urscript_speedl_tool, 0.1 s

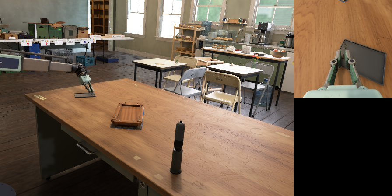R -397 549 1801, 55 62 -56, -71 0 -70, 11. Base. Camera 578, 2 31 95, 100 -6 0

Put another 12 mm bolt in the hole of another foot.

speedl(in_tool([-0.003, -0.005, -0.004, 0.02, 0.29, 0.02]), a=5)
rq_move(226)
set_base([0.000, 0.000, 0.00])
